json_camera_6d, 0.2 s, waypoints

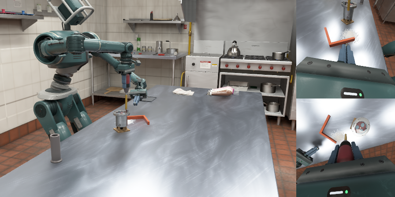R -121 -72 1637, -1 97 23, -43 20 -88, 36. L -80 31 1882, -17 64 -75, -96 6 27, 2. Base. Camera 553, 1 -97 -24
{"right": {"position": [-0.121, -0.072, 1.637], "rotation": [0.901, 0.111, -0.419, -0.433, 0.202, -0.878], "gripper": 0.036}, "left": {"position": [-0.080, 0.031, 1.882], "rotation": [-0.215, -0.769, -0.602, -0.961, 0.057, 0.271], "gripper": 0.002}, "base": [0.000, 0.000, 0.000]}

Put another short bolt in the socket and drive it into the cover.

{"right": {"position": [-0.121, -0.074, 1.637], "rotation": [0.901, 0.110, -0.420, -0.434, 0.202, -0.878], "gripper": 0.000}, "left": {"position": [-0.095, 0.041, 1.831], "rotation": [-0.137, -0.846, -0.516, -0.975, 0.021, 0.223], "gripper": 0.003}, "base": [0.000, 0.000, 0.000]}
